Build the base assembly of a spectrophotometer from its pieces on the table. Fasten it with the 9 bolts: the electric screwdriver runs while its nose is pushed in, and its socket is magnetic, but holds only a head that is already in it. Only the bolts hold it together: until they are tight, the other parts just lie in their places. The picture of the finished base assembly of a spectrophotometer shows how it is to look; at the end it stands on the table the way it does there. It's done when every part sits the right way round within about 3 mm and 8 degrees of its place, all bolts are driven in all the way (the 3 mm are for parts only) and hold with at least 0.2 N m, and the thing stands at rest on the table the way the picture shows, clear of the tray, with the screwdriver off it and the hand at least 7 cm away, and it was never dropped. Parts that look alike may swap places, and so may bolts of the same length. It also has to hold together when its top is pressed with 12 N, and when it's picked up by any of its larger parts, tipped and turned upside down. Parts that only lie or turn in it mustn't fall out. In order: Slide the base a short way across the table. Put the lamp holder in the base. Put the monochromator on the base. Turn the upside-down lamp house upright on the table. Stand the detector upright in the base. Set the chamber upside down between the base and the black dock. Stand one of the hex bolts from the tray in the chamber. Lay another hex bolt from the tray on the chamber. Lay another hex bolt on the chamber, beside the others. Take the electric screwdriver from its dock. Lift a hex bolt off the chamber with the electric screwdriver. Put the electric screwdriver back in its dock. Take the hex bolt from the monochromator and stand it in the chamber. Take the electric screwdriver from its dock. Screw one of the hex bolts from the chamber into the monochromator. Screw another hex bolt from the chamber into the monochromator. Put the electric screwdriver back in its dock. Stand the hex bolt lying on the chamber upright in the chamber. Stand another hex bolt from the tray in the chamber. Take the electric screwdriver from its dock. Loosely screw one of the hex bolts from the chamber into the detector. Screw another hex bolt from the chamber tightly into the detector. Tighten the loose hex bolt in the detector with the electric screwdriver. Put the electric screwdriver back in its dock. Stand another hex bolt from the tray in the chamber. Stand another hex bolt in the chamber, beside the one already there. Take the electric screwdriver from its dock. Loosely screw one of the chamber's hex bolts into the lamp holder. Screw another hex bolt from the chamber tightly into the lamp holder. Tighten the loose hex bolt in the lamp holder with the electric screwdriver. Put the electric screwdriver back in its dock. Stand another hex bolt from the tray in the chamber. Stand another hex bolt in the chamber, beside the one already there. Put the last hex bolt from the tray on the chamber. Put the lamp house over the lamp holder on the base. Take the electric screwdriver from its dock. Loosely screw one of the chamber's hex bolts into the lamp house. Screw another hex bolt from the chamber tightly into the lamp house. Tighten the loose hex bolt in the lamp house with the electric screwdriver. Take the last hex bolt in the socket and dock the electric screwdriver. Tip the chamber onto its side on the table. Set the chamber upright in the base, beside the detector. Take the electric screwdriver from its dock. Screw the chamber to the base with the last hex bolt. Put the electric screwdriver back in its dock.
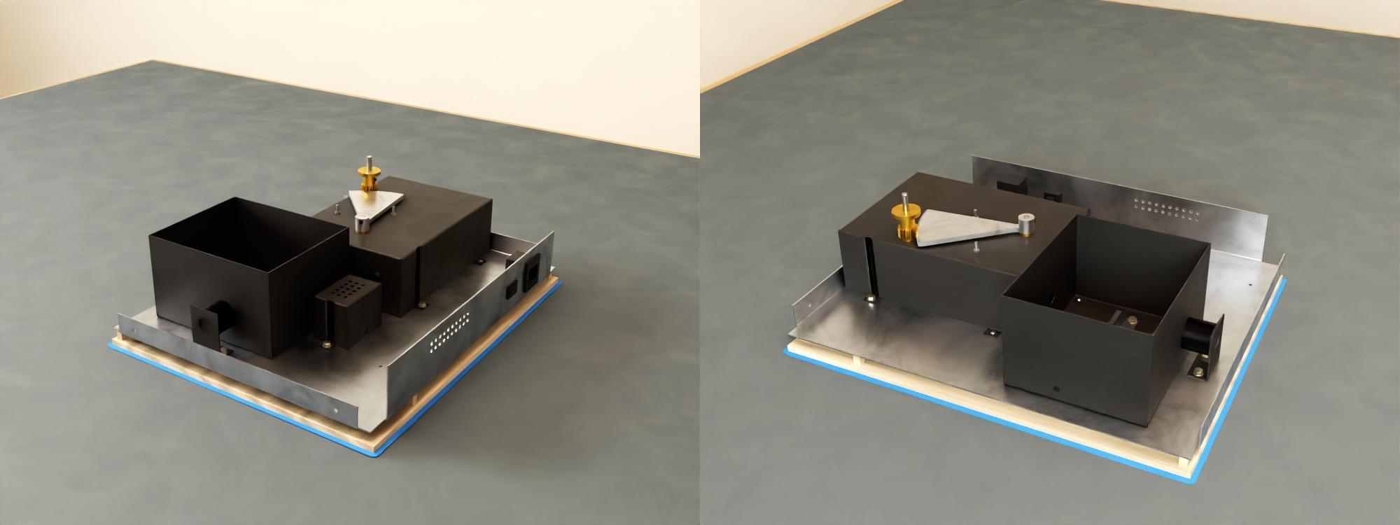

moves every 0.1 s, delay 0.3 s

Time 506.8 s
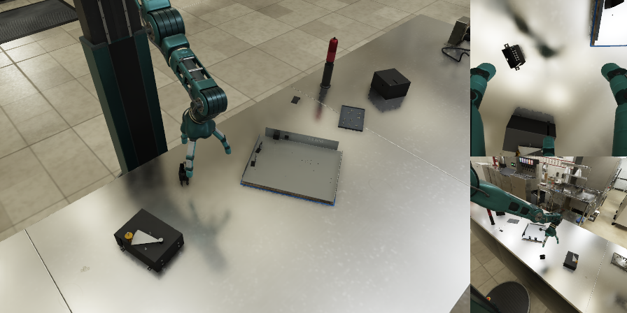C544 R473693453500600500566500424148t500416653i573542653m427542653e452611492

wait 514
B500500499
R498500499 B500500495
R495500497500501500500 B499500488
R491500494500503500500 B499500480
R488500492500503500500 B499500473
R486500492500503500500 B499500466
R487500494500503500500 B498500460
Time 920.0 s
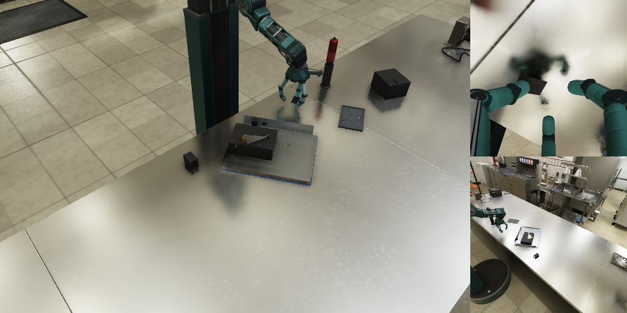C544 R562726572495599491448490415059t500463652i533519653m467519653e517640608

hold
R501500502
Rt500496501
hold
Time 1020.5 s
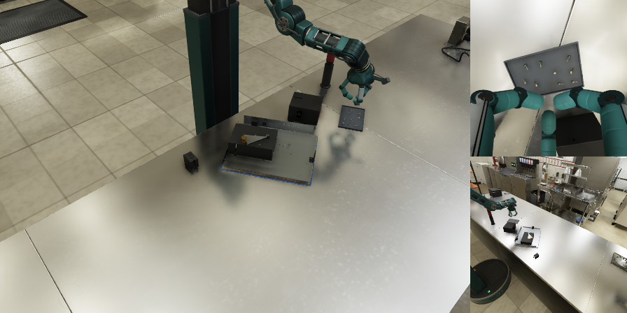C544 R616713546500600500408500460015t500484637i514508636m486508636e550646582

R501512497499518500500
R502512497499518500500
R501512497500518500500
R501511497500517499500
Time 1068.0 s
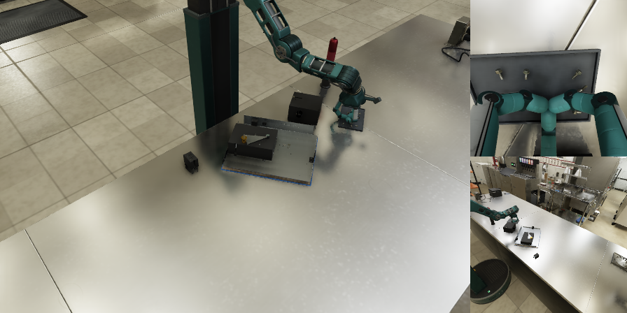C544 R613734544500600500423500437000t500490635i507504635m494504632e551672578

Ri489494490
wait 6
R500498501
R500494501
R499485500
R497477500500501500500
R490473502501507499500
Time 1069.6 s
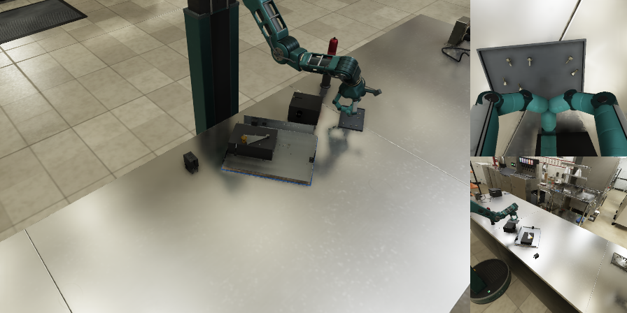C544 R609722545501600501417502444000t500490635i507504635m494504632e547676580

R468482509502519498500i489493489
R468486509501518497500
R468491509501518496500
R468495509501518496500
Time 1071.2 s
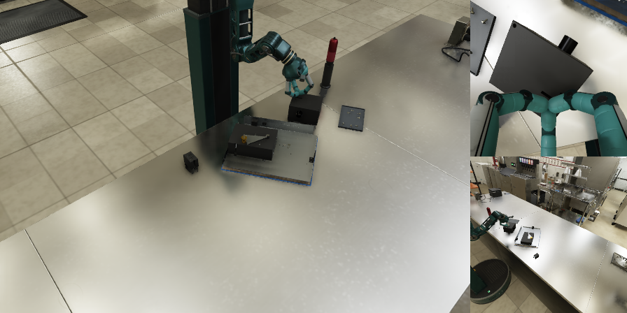C544 R563713559523597492408524532000t500491635i507504635m494504632e508695619

hold
hold
hold
hold
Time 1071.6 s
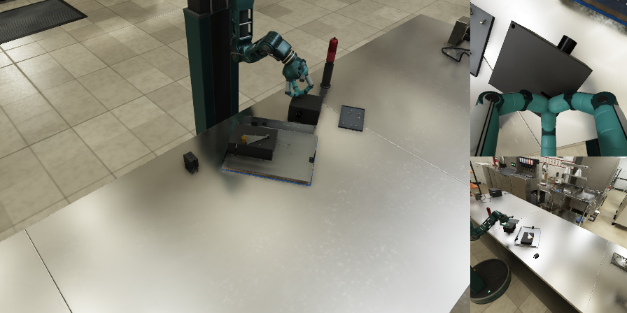C544 R564713559523597492408524532000t500491635i507504635m494504632e508695618

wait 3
R500503500
R500506500500501500500
R499506500i489493488
R499506500i489493488
R500506500i489493488
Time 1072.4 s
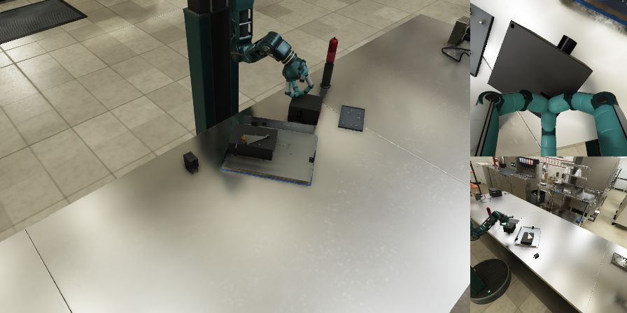C544 R564714558523597492408524532000t500491635i507504635m494504632e508695619

R500506500i489493488
R500504500i489493488
Ri489493489
R500502500500500500500i489493489
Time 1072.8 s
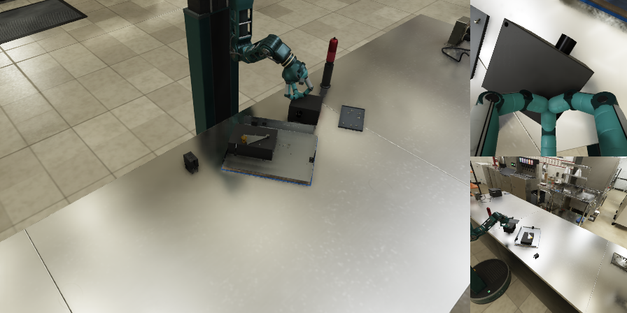C544 R564716558523597492409524532000t500491635i507504635m494504632e507695620

Ri489493489
Ri489493489
Ri489493489
Ri489493489
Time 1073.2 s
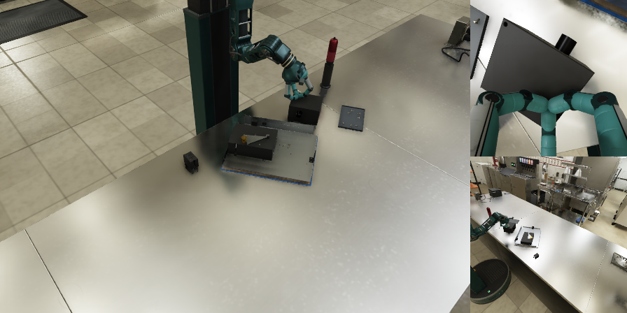C544 R564716558523597492409524532000t500490635i507504634m494504632e507695620

Rt500504498i493496494m505497497
Rt500501500i499499499m501499500
R500501500t500499500i501500500m499500500
Rt500498500i502501500m498501500
Rt500497500i502501500
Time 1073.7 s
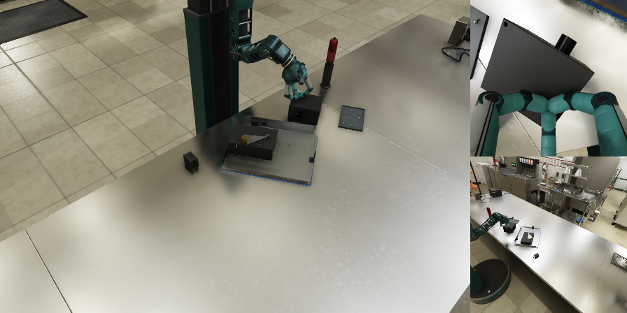C544 R564716558523597492409524532000t500490635i507504634m494504633e507695620

Rt500497500i503502501m497502501
Ri504502501m498501500
hold
Ri504502502
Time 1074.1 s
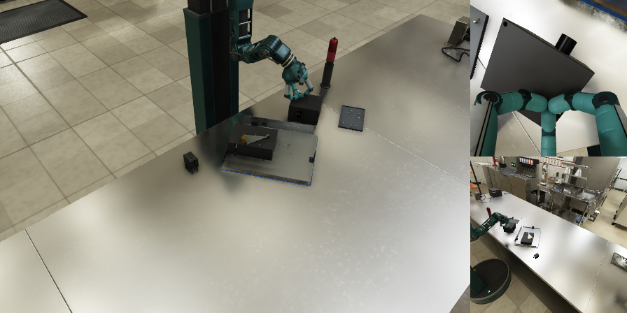C544 R564716558523597492409524532003t500488636i508504633m492504633e507695620

hold
Ri503502502
hold
R500499500
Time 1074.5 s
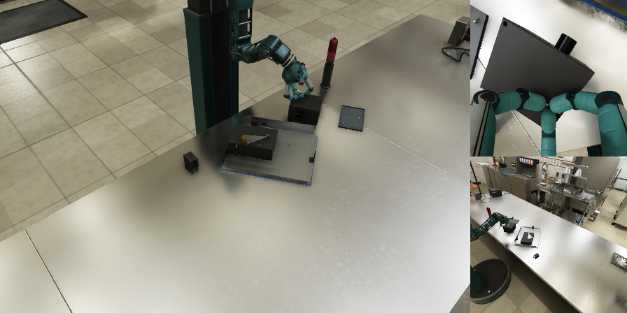C544 R564716558523597492409524532007t500486635i510506633m491505632e507695620

R500495500i503502503
R499489500
R495482501i501500501m499501502
R494481502t500499501m497502503
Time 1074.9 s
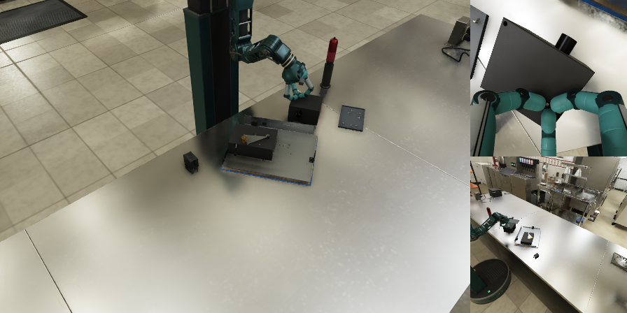C544 R564716558523597492408524532008t500486635i512507634m491505632e507695620

R496489501
Rt500499501m497502502
hold
R501500500t500499500
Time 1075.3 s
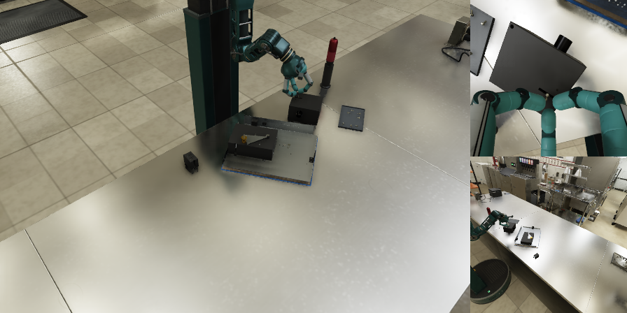C544 R562709559523597492409524532011t500486636i513508636m489506634e508695618

hold
hold
Rm500500501
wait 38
R500495500e500496499
R500486500e500488499
R500479500e500479500
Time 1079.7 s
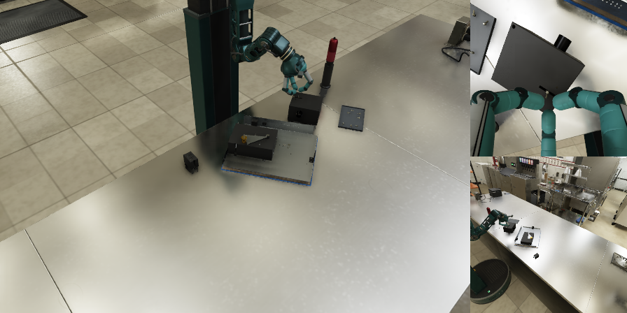C544 R562709559523597492409524532014t500485636i513508636m487508637e508695618

R500475500e499474501
R500475500e499474501
R500479500e499476502
R500486500e499483502
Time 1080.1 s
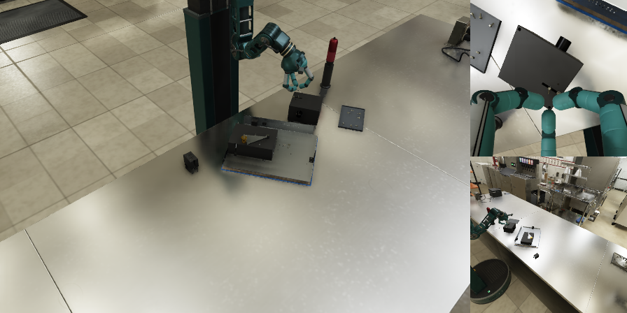C544 R562702559523597492409524532014t500485636i513508636m487508637e509688617

hold
hold
hold
hold
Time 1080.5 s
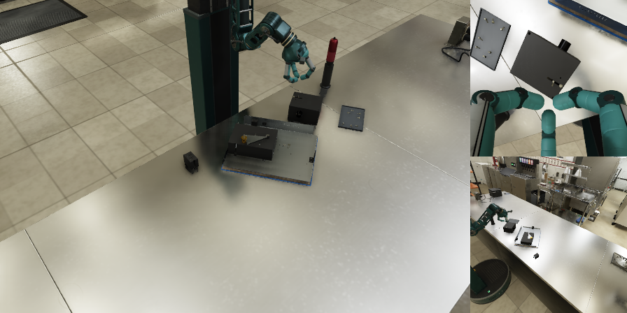C544 R562695559523597492409524532013t500485636i513508636m487508637e508681618

hold
hold
hold
hold
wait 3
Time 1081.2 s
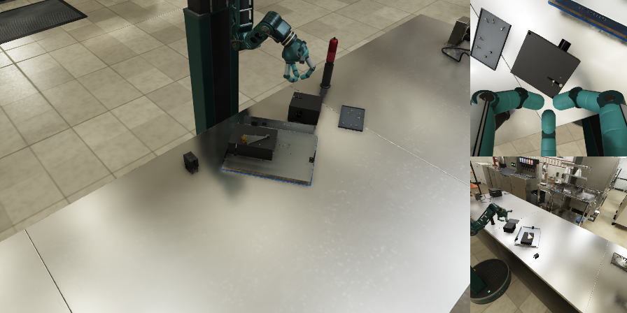C544 R562695559523597492409524532013t500485636i513508636m487508637e508681617

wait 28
R500501500497496502500
R501501499493492504500
R503502499489486506500
R503504499485481508500
R503505498483478510500
R503504498482476511500
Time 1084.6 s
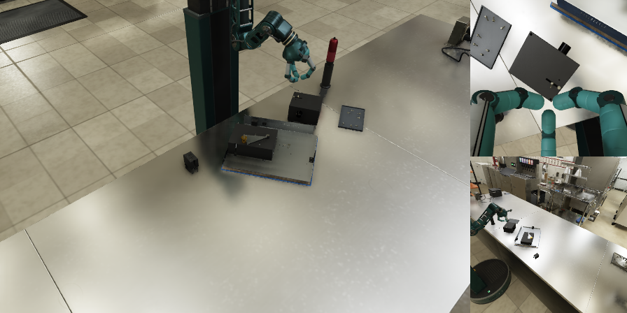C544 R562695558519597485404521519013t500485636i513508636m487508637e509681617

R504504498481475511500
R503505498481475510500i501500500
R503504498481475511500
R502504497482475511500
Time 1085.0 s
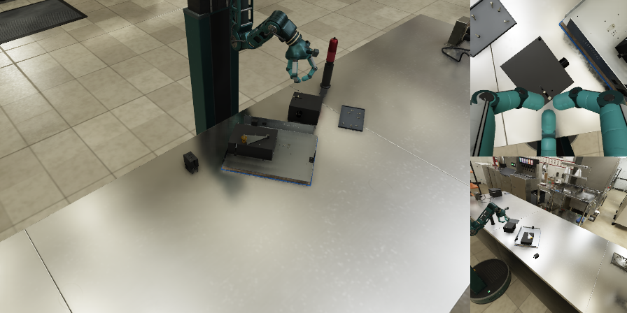C544 R563697557512593465402505481013t500485636i513508636m487508637e508681619

R502504497482475511500
R502504498482474511500
R502503498482474512500
R502503498483474512500
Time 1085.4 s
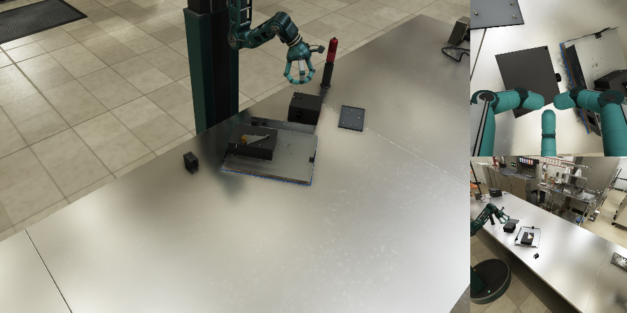C544 R564699555514583445417479448014t500485636i514508636m487508637e505681621

R502503498483474512500
R501503499483474512500
R501502499484474513500
R501502499485474513500t500499500m499501500
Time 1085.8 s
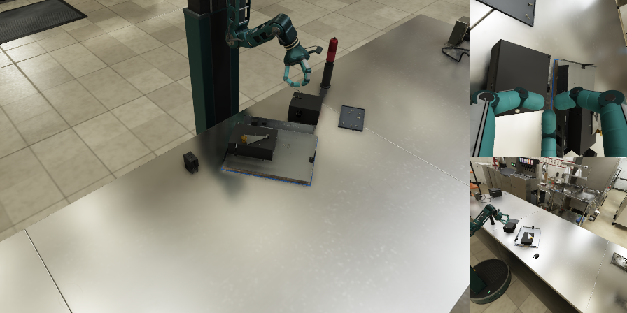C544 R566700554524570432448451430014t500485636i514508636m487508637e503681624

R501502499485474513500
R500501499485473514500
R500501499486473515500
R500501499487473515500
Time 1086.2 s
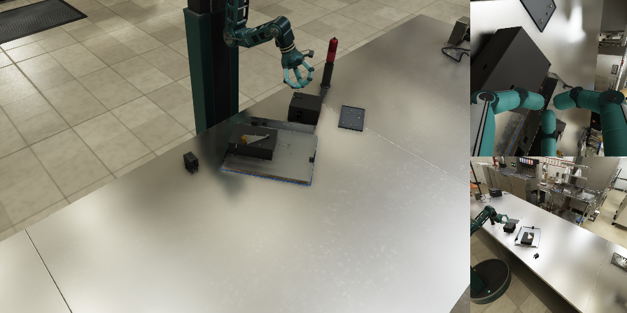C544 R566700553538560430488428432015t500484636i514508636m486508637e501680626

R501501499488473515500
R500501500488473515500
R500502500488473515500
R500503500489473515500
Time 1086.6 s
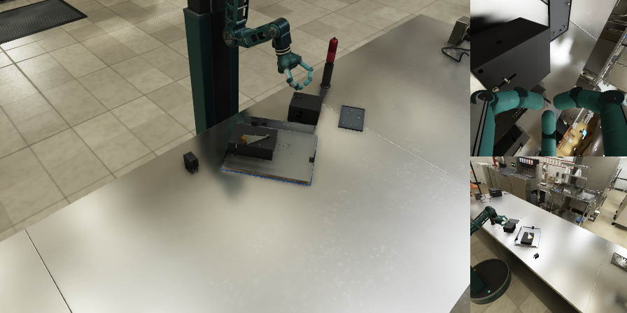C544 R567701553553557437530418451015t500484636i514508636m486508637e501681626

R500504500489473516500
R500504500489472516500
R500503501490472516500
R500503501491473516500
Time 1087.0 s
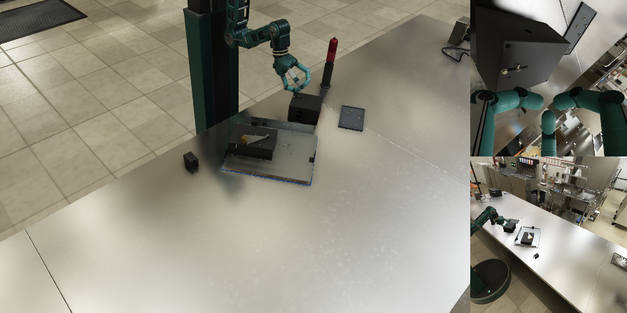C544 R567702554562561451562424483015t500484636i514508636m486508637e503681624

R500504501492473516500
R499504501493472517500
R499504501493472517500
R500503501494472517500
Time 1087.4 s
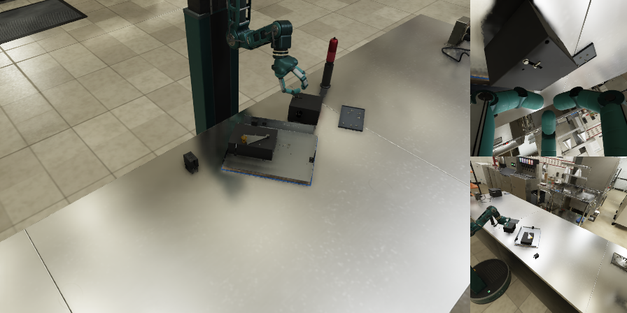C544 R567704555563571469578441522015t500484636i514508636m486508637e505681621

R499503502495472518500
R499503502495472518500
R499503503495472518500
R498503503495473518500
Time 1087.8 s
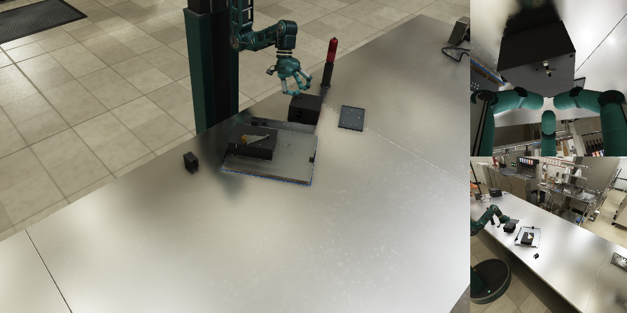C544 R566706556551585487573464558015t500484636i514508636m486508637e510681616

R498502503495473518500
R499502503496473519500
R499502503497474518500
R499502503497475517500
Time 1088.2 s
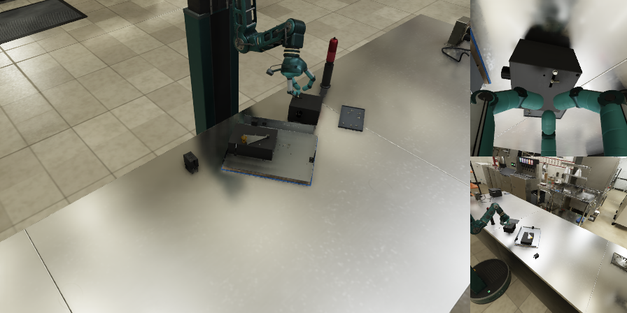C544 R564707557529596498549486586015t500484636i514508636m486508637e514681613

R499501503497480513500
R499500502498485510500
R499501501499492506500
R500500500500497502500
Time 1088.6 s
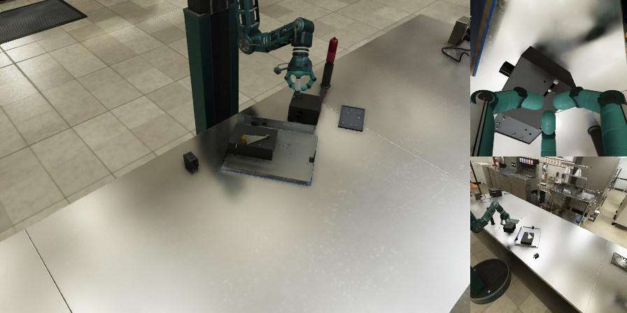C544 R564708558505600501518499598015t500484636i514508636m486508637e517680611

R500500500
hold
hold
hold
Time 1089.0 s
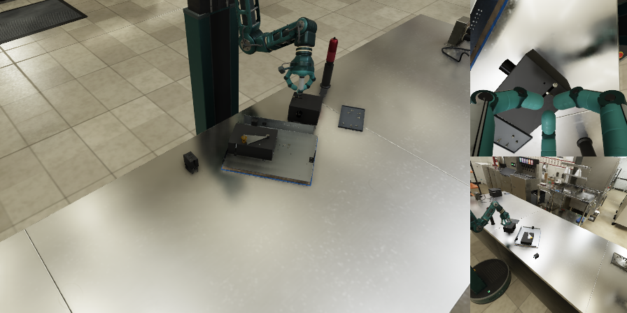C544 R563708558499600500510500599015t500484636i514508636m486508637e518680611

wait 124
R500501500m501500500
R500504500500497500500t500503498i497498498m504498497
R501507500500494500500t500505497i493496496m508496495
R501511500500492500500t500508495i490494493m511494492
R501513500500492499500m508495494
R501511500500494499500t500497503i504503504m495503504
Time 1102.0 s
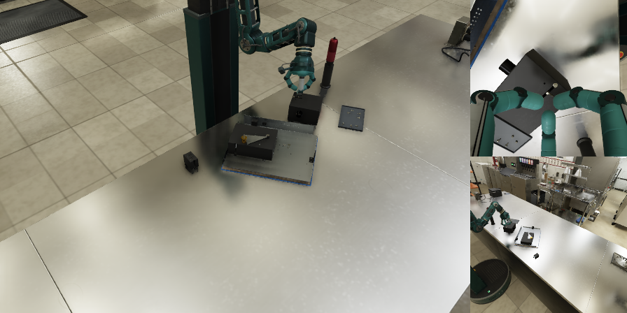C544 R563709559500600500507500600012t500485635i512507635m488507635e517680612

R500508500
R500505499i505503504
hold
R500500500
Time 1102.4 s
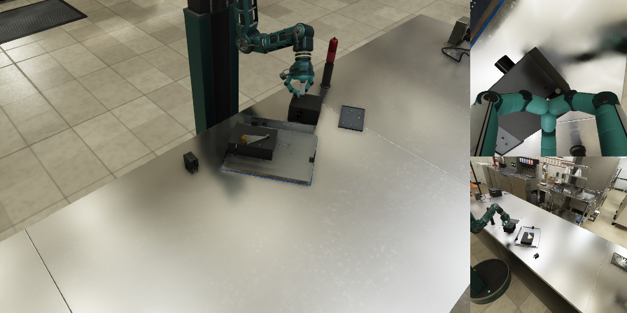C544 R564714559500600500497500600004t500489634i509505634m492505633e514681613

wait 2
R500501500
R500502500
R500502500
R500502500t500501500
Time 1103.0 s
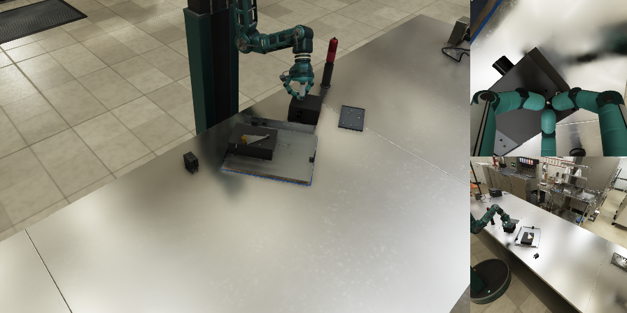C544 R564715558500600500498500600012t500486636i512507636m487507636e514681613

R500502500t500501499i499499499m501499499
R500503500t500504498i496498498m504497497
Rt500506497i493496496m508496495
R500502500t500507496i492496495m509495494
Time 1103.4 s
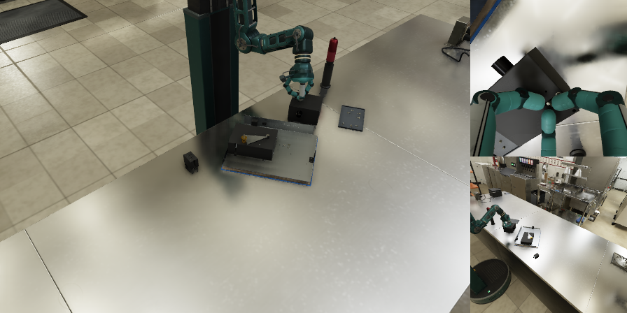C544 R564716558500600500498500600011t500486636i512507635m487507636e514681614

Rt500498502i503502503m498501503
hold
Rt500496503
Ri503502503m497502503
